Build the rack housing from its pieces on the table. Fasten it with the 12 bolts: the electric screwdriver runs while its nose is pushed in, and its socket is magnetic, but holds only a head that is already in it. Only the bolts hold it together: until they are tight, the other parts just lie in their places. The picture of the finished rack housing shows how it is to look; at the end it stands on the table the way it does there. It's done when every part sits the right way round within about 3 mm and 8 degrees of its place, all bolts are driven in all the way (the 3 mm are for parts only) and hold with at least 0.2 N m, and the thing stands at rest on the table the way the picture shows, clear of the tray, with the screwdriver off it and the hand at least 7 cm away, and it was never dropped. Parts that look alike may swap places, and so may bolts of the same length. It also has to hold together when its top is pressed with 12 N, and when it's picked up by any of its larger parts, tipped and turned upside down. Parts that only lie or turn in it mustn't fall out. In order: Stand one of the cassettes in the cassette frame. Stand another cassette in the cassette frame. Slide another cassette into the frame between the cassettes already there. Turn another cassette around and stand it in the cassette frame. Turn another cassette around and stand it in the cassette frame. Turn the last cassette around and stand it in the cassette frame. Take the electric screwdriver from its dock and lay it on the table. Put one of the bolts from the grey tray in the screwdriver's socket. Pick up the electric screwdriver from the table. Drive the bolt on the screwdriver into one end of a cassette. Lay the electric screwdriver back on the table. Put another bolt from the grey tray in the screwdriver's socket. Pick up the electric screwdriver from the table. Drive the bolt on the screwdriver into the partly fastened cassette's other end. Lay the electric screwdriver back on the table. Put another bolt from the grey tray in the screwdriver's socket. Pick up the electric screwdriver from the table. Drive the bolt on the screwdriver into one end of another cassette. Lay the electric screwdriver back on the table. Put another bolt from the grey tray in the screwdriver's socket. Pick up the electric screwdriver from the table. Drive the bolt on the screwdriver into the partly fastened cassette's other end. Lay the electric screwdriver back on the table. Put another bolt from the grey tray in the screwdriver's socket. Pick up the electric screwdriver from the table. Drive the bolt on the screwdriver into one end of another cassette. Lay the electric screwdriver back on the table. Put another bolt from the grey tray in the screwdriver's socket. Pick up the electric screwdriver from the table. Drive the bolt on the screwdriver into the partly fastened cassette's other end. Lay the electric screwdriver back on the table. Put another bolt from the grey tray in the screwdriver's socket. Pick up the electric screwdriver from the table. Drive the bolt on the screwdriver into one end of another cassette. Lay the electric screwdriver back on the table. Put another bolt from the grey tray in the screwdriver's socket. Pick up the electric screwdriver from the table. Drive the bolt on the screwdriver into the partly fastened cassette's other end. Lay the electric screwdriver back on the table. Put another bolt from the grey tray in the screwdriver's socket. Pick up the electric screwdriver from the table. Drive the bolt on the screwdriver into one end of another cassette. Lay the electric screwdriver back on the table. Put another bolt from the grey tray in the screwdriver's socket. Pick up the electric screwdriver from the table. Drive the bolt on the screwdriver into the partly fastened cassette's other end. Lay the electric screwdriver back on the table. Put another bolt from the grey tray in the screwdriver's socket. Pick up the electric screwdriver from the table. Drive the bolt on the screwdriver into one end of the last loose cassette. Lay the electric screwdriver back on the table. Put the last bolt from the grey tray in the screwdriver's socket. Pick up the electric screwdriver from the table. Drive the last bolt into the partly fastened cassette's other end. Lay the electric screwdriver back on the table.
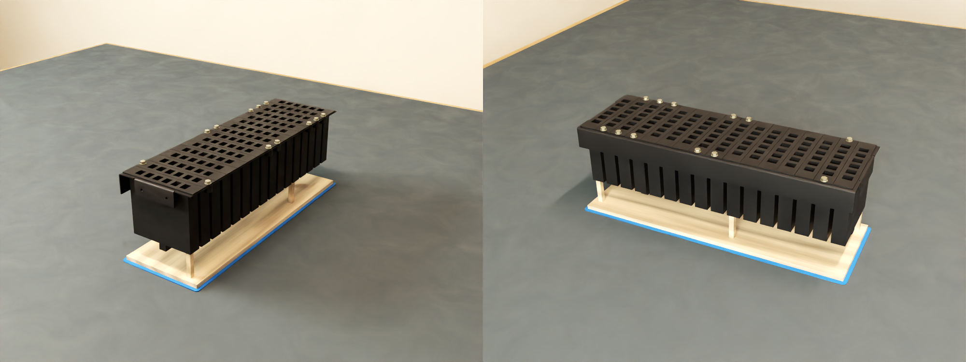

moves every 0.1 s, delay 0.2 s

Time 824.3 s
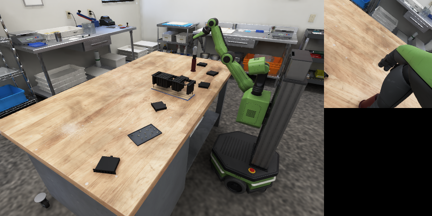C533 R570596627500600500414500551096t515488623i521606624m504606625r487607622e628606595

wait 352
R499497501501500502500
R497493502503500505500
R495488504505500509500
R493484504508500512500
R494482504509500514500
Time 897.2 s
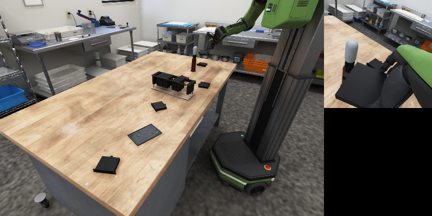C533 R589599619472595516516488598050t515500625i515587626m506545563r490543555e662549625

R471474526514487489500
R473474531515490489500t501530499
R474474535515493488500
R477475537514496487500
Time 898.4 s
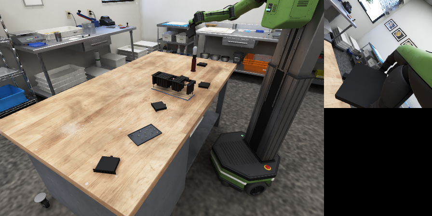C533 R565566664523581554469454583050t515500625i515587626m506545563r490543555e635532634

R517488537497509479500
R522491536495510480500
R527495534494511482500
R532500532493513484500
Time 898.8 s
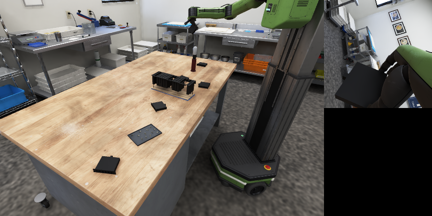C533 R572560680554571546467468589050t515500625i515587626m506545563r490543555e629531634

R537504528493514486500
R538507523495514488500
R536508518497513491500
R531508513498510493500
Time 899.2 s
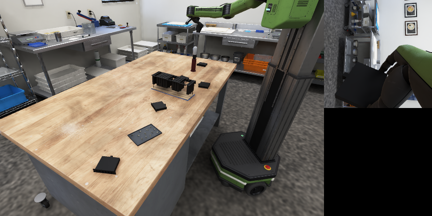C533 R587560693576559525480485597050t515500625i515587626m506545563r490543555e626529633

R523506508499507495500
R514503504500505497500
R506501501
hold
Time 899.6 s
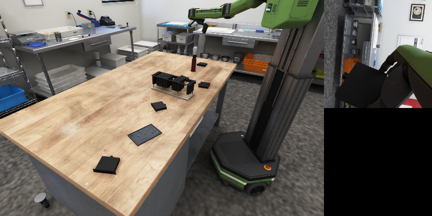C533 R600563698584552512492489599050t515500625i515587626m506545563r490543555e626529633

hold
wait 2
R499499499 B500500505
R494499495500498501500 B500500514
R487498489500496501500 B500500526
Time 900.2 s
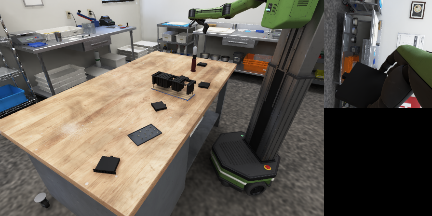C533 R601563698585552512493489599050t515500625i515587626m506545563r490543555e626529633

R482497484499494502500 B500500537
R481497482499494502500 B500500547
R482497482499494502500 B500500556
R485498483498494502500 B500500563
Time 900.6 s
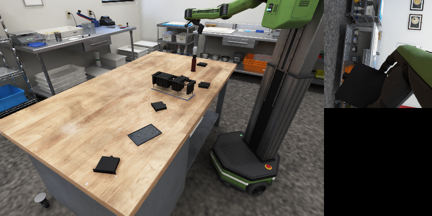C533 R584563689582554521481489598050t515500625i515587626m506545563r490543555e618530630

R488498484498495502500 B500500569
R491498486499496501500 B500500574
R493498488499496501500 B500500578
R495499491499497501500 B500500579
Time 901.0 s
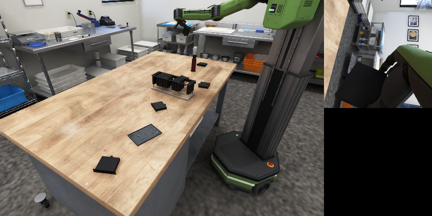C533 R548562662571557541456491589050t515500625i515587626m506545563r490543555e598531617

R498499494 B500500579
R500499497 B500500578
R500499500 B500500575
R501500503500501500500 B500500571
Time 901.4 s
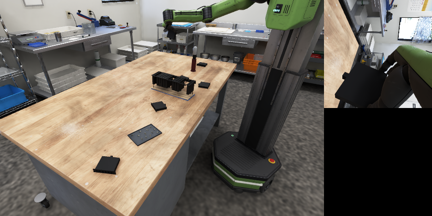C533 R516562624557558558433491574050t515501625i515587626m506545563r490543555e577532596

R502500507501502500500 B500500565
R502500511501503500500 B500500557
R502500515502504499500 B500500548
R502501518502505499500 B500500538
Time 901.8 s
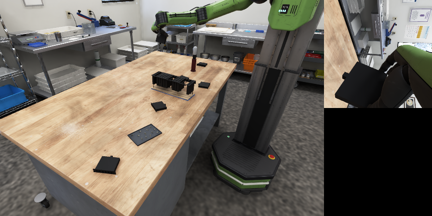C533 R497562589544558569420491559050t515501625i515587626m506545563r490543555e562532574

R502502521502505500500 B500500528
R502501523503506500500 B500500517
R502501525503506499500
R501501525502506499500 B494500500
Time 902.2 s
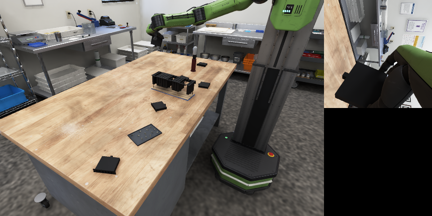C533 R490562575541555573417490555050t515501625i515587626m506545563r490543555e556531561

R501501520501505500500 B485500499
R502500513 B476500500
R503499508500501501500 B467500500
B458500500
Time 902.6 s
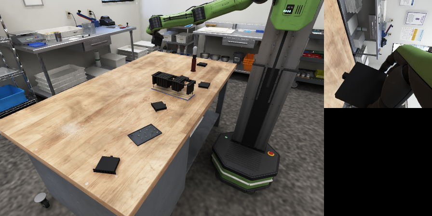C533 R491563584547552571421489561050t515501625i515587626m506545563r490543555e557529563

R502499502500500500500 B450500500
R501499501 B444500500
B438500500
B434500500
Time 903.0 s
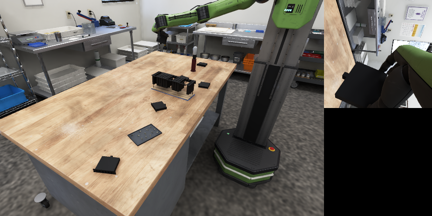C533 R501563600548552571422489561050t515501625i515587626m506545563r490543555e566529577

B432500501
R501499500 B432500501
B431500501
B432500500
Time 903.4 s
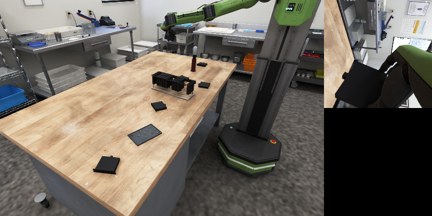C533 R517563624548552571422489561050t515501625i515587626m506545563r490543555e582529600

B436500500
B441500500
B447500500
R499500498 B454500500
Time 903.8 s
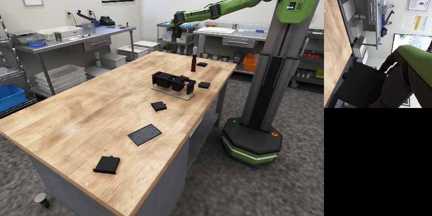C533 R533563648548552571422489561050t515501625i515587626m506545563r490543555e598529624

B461500500
B469500501
B479500501
B489500500
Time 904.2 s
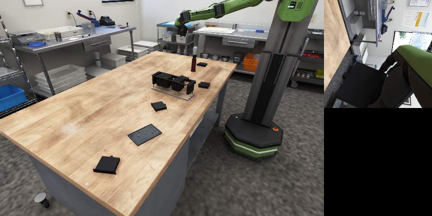C533 R544563665548552571422489561050t515501625i515587626m506545563r490543555e609529641

R499500496 B497500502
R499500493500499500500 B501500510
R499499486499497500500 B501500521
R500497479498495500500 B500500533
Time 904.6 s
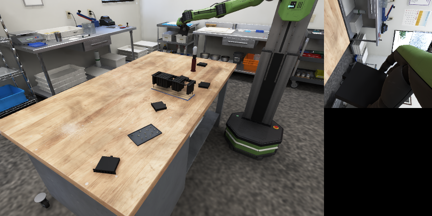C533 R548563670547552571422489561050t515501625i515587626m506545563r490543555e612529646

R501496476498494501500 B500500543
R502497475498494501500 B500500552
R502498476498494500500 B500500559
R503498479498494500500 B500500567
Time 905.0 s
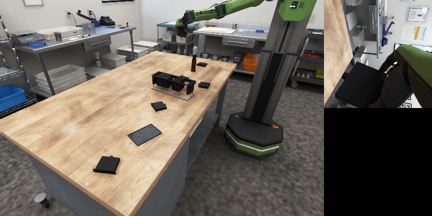C533 R542562645536554576413490548050t515501625i515587626m506545563r490543555e609530635

R504498482498495500500 B500500573
R505498485498496500500 B500500576
R504498489498497500500 B500500578
R503499493 B500500580
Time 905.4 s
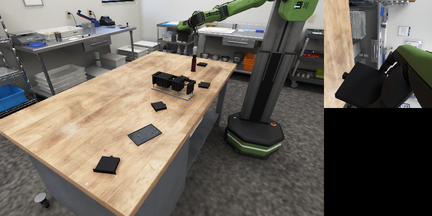C533 R540562599513557581403491522050t515501625i515587626m506545563r490543555e606531610

R502500496499499499500 B500500579
B500500576
R499499502500501500500 B500500571
R497499506501502501500 B500500567
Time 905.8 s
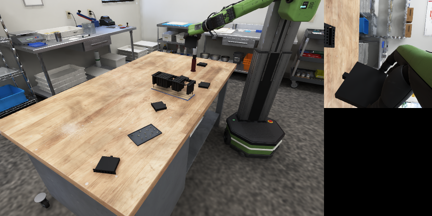C533 R548562551492558581400492496050t515501625i515587626m506545563r490543555e608532580

R494499509501502501500 B500500560
R492501511501503501500 B500500551
R489501513502505501500 B500500541
R486501515502505502500 B500500531
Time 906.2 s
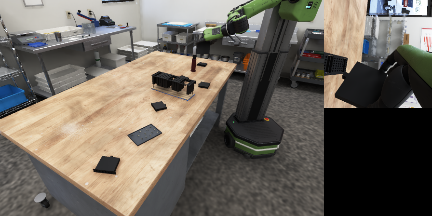C533 R561562517477557579403491478050t515501625i515587626m506545563r490543555e615531556

R484501516502506502500 B500500520
R483501518502507501500 B500500509
R482501518502506501500
R485501515501505501500
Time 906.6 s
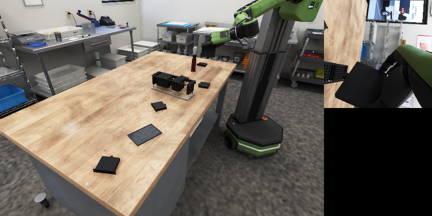C533 R564562507474554580404490475050t515501625i515587626m506545563r490543555e620530546

R491501510501503501500
R495500505
hold
hold
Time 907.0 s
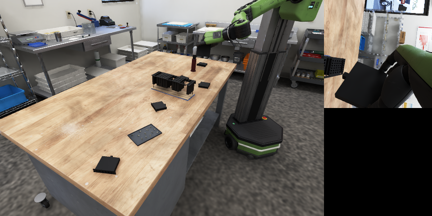C533 R559563513479552583402489483050t515501625i515587626m506545563r490543555e620529545

hold
hold
R501499500500501500500
R501499500500500500500
hold
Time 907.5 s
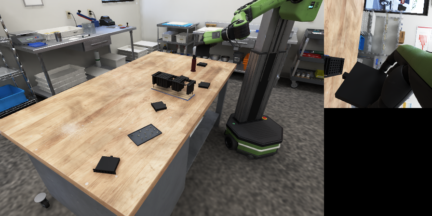C533 R558563513479552583402489483050t515501625i515587626m506545563r490543555e620529546

R500500500
hold
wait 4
R501504500
R501512500e500512500
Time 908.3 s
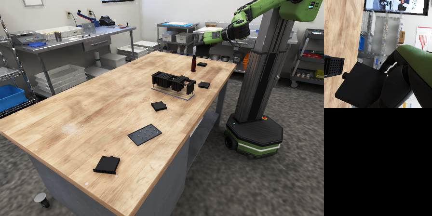C533 R558563513479552583402489483050t515501625i515587626m506545563r490543555e620529546

R500520500e499522500
R500523500e499526500
R499521499e499524500
R500516500e499519500
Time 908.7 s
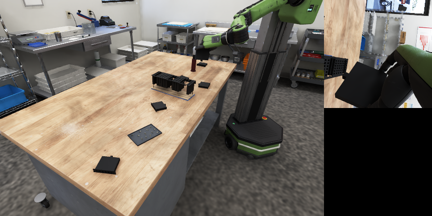C533 R558570514479552583402489482050t515501625i515587626m506545563r490543555e620534546

R501508500
hold
hold
hold
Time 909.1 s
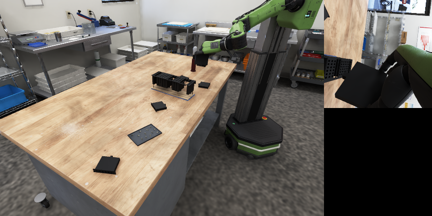C533 R558575513479552583402489482050t515501625i515587626m506545563r490543555e620542546

hold
R500500500
hold
R497501501501498502500
R492504502502495504500
R487509503503490507500
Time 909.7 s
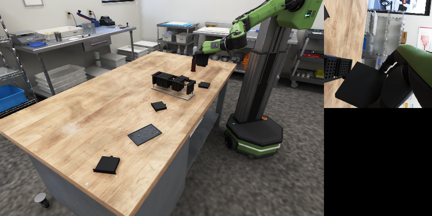C533 R558576513479552583402489482050t515501625i515587626m506545563r490543555e620541546

R484513504504487508500
R484515505505485507500
R485515504505484506500
R487516503505484505500
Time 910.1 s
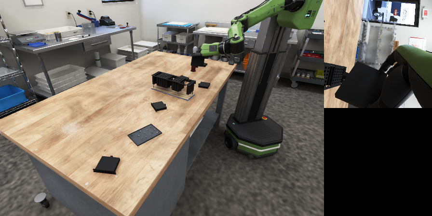C533 R552579515464546581407482469050t515501625i515586626m506545563r490543555e618542551

R489517504505484503500
R492519505505484501500
R494519506505484500500
R496521507506485499500
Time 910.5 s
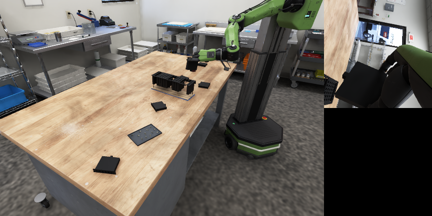C533 R546586516442536573418479446050t515501625i515586626m506545563r490543555e615541558

R497523509507486497500
R499522510506488496500
R500518511505490496500
R501514510504493496500
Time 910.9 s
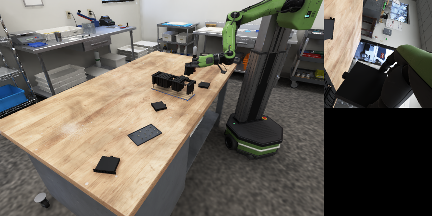C533 R543595519427531561433486427050t515501625i515586626m506545563r490543555e613537564

R501510508503495497500
R501507505
R500503501500499499500
R500501500
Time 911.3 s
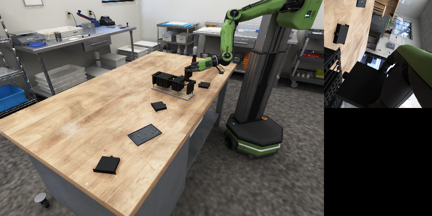C533 R543601523422531554441494419050t515501625i515586626m506545563r490543555e611534567

Rt500529499
hold
hold
Rt501529499
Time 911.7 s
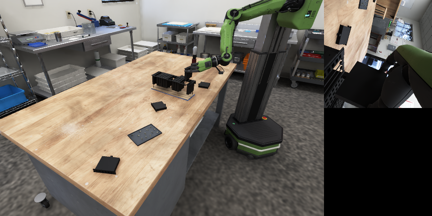C533 R543602523422532554442495419050t515501625i515586626m506545563r490543555e611534567

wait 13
Rt502529499
hold
hold
Rt501529499
hold
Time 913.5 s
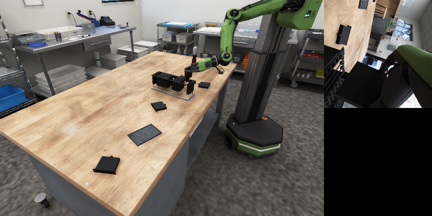C533 R543602523422532554442495419050t515501625i515586626m506545563r490543555e611534567

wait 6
R500502500
R500504500500500499500
R500505501499499498500
R500505502499499498500
R500505502499500498500
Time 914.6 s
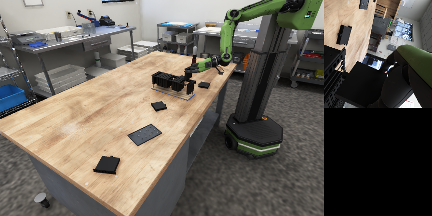C533 R543603523422532554442495419050t515501625i515586626m506545563r490543555e611535567

R500505501499500498500
R500505501499500498500
R500505501499500498500
R499504501499500498500
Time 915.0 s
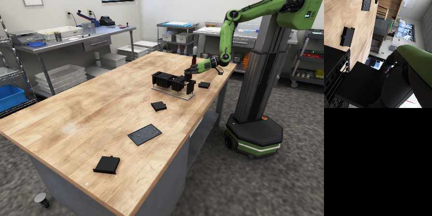C533 R543606524423535553442495418050t515501625i515586626m506545563r490543555e612536568

R499504501499500498500
R499504501499500498500
R500502500499499498500
R501501500
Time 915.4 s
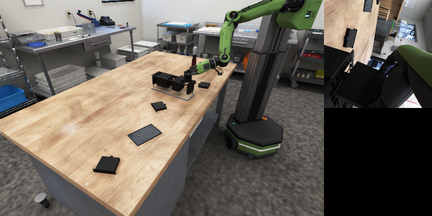C533 R542608524424538552442496418050t515501625i515586626m506545563r490543555e612537569

R502500500498500499500
R502500501496500499500
R501500503495500499500
R501500503495500499500
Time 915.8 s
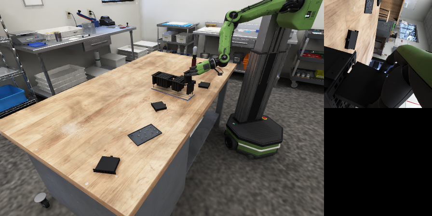C533 R542609524424540551443495418050t515501625i515586626m506545563r490543555e612537569

R501500502
R500501501
R498500502t504529499
R498500503t505529499
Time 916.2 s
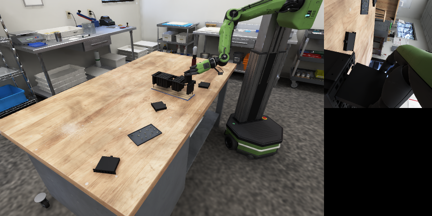C533 R543609525424544548443490418050t513501625i515587626m506545563r490543555e611534569

R498500503
R499500502
R499501501499500500500t506529499
R500502501
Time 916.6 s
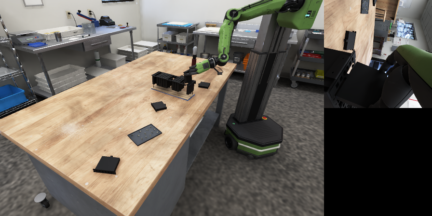C533 R542609526424544548443491418050t513501625i515586626m506545563r490543555e611534570

R502502499
R505502498t507529499
R506502498
R506502498
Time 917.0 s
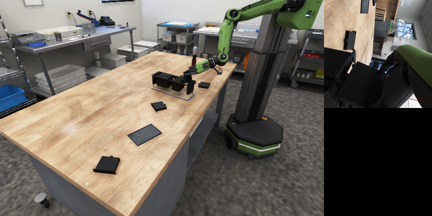C533 R542610526424544548443490419050t512501625i515587626m506545563r490543555e611535570

R504502498499500500500t508528499
R503502499
Rt509529499
R501502501t510528499
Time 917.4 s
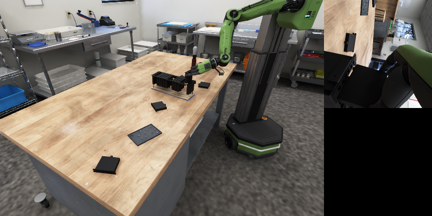C533 R544610524424544548443490419049t511501625i515587625m506545563r490543555e611535569

R501503501499500499500
R501503501499499498500
R500500500500500500500t511528499
hold
